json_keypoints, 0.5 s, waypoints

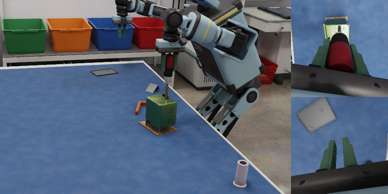R 499 -300 241, 0 -1 -100, -100 3 0, 14. L 535 526 301, 0 0 -100, 100 -3 0, 37. Base. Camera 1170 1995 807, -32 -87 -37, -94 33 5
{"right": {"points": [499.4, -298.5, 361.3, 515.9, -300.4, 241.2, 482.0, -299.5, 241.3]}, "left": {"points": [535.0, 525.9, 420.8, 563.7, 525.4, 300.8, 506.9, 526.9, 300.7]}, "base": [0.0, 0.0, 0.000]}

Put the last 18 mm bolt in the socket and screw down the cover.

{"right": {"points": [499.0, -298.8, 361.3, 515.6, -300.7, 241.2, 481.7, -299.9, 241.3]}, "left": {"points": [534.9, 526.0, 407.1, 545.1, 526.0, 287.1, 525.2, 526.5, 287.1]}, "base": [0.1, 0.1, 0.000]}
